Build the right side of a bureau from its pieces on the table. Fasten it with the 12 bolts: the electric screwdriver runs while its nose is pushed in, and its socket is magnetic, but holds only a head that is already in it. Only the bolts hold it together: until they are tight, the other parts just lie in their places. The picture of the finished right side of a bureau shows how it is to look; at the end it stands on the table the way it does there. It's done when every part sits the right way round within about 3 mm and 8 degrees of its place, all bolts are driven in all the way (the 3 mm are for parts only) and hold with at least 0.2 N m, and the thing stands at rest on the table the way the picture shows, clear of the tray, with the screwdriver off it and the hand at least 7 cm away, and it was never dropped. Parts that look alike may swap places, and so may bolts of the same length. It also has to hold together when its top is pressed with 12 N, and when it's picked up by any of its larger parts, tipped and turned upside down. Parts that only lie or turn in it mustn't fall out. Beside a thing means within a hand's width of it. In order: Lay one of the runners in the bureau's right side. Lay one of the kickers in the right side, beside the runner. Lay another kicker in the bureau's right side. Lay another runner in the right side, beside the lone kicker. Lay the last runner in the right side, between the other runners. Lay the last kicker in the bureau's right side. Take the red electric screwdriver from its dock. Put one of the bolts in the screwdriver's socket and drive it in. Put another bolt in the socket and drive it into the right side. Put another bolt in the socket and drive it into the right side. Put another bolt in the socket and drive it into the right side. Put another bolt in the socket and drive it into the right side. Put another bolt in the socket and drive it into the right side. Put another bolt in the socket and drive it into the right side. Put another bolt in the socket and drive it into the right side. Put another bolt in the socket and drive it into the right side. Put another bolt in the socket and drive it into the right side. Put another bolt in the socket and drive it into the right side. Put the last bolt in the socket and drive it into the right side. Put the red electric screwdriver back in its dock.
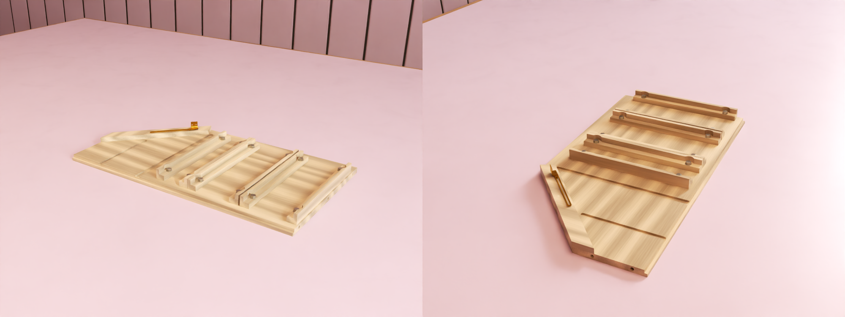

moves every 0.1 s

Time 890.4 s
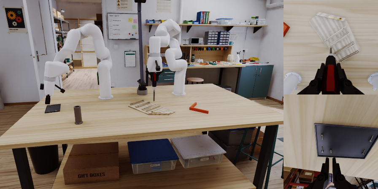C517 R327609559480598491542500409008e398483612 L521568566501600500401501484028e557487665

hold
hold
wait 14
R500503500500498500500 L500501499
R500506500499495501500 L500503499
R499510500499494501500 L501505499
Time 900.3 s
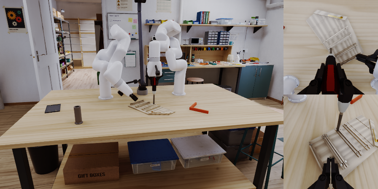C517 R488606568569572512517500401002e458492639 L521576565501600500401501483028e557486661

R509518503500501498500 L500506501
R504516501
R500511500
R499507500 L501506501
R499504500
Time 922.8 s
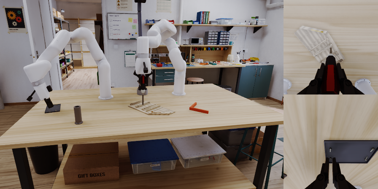C517 R341609540527596510465500594008e383491601 L500569547501600499401501483028e545490643

hold
hold
R500502500 L500500500
R500505499 L500501499
R500509500 L500503498
R499512500 L500505498
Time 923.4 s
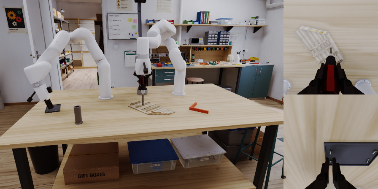C517 R341611540527596510465500593008e382492601 L500570547501600499401501483028e544490643

R499512501 L500505499
R500509500 L501504499
R500505500500500500503 L501503499
R500503500500500500503 L500503500
R499502500500500500503 L499502500
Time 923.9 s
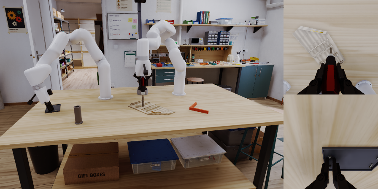C517 R341615540527596510465500594010e380494600 L500572546501600499401501483028e543491642

R500502499500500500503
R501501499500500500496 L500499499
R501501499 L501500500
R500501499499500502500
R498502498497499506500 L501500502
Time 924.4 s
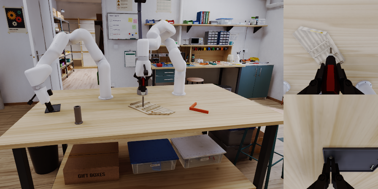C517 R341615540525596510465500594003e380494600 L500572546501600499401500483028e543491642

R497502500496500510500 L499500502
R498502501496500510500 L498500501
R499502502497500509500
R499502503497500508500 L499499499
R499502503497500507500 L501499498
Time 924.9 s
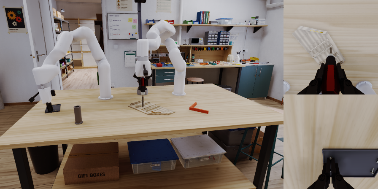C517 R340616540509600503464500593003e386490602 L500573546501600499401501483028e543491642

R499501503497501507500 L502500499
R500501503498500506500 L501500501
R501501502 L500499502
R501501500500500501500 L499499501
hold
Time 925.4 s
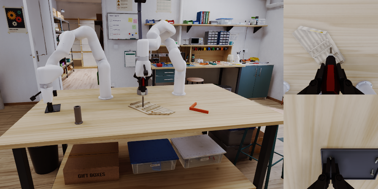C517 R340616541502600501465500594003e389488603 L500573547501600499401500483028e543491643

L499500499
hold
hold
hold
hold
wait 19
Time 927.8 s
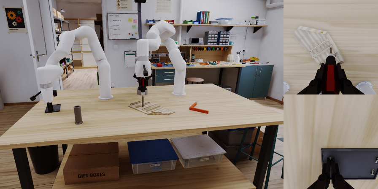C517 R340616541502600501465500594003e389488603 L500573546501600499401501483028e543491642

R500498500 L500502500
R501494500 L500504500
R502487500500499500500 L500505500
R506482501500495499500 L500504500
R517482502500489497500 L499505501
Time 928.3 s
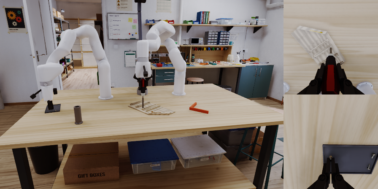C517 R342612541502600501462500593003e392486604 L500574546501600500401501483028e542492642

R530485503500482495500 L500507501
R544491505499475493500 L500506501
R552495507498470491500 L500506501
R555499507498468490500
R554500507497468491500
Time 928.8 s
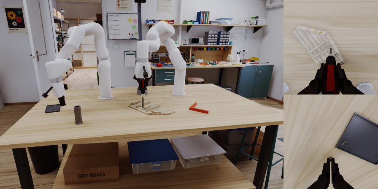C517 R364607543514599503426509566003e406481607 L500575546501600500401501483028e542492642

R555501509495468490500 L500505501
R554500509494468490500
R553500509494469490500e532498503
R555500508493468489500 L500505502
R552499508492470489500
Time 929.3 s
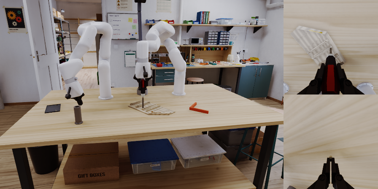C517 R393607548529596505405528513003e425479608 L500575546501600500401501483028e542492642

R553498506491470489500
R554497506490470489500
R553497506489471489500e518502514 L501506501
R554497506488471488500
R553498507487471488500
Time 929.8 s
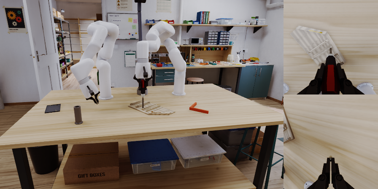C517 R421606552543590507420542456003e437480614 L500576546501600500401501483028e542492642

R553498507486472488500e509502515 L500505502
R554499509485472488500
R552498509485473488500
R554498509484473488500e498500512
R552499507483474488500
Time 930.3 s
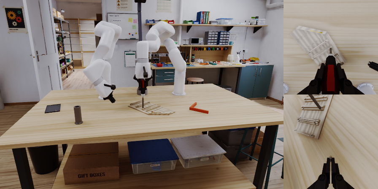C517 R449605556556582510463535414003e441481622 L500576546501600499401501483028e542492642

R553500507482475487500 L500505501
R556499508481475487500
R553500509481477488500e490497496
R544503507484480490500 L500505501
R533508505487485492500
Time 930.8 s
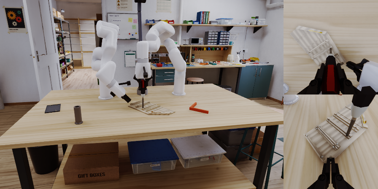C517 R476606560567573512508508401003e436480620 L500576546501600500401501483028e541492642

R519513502492492495500
R509517501496496497500 L500505501
R503515499
R501511499 L501505501
R500507500
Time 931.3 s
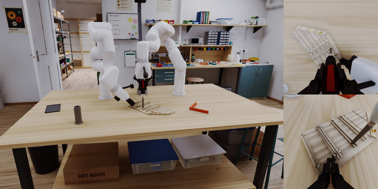C517 R481613561570570512517500401003e425480603 L500576546501600500401501483028e541492642

R500505500
R501503500
L500505501
hold
hold
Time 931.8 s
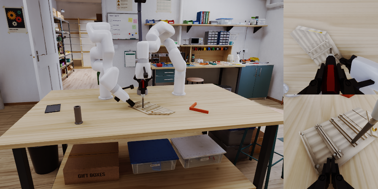C517 R481614561570570512517500401003e424480602 L500576546501600500401501483028e541492642

hold
hold
hold
hold
hold
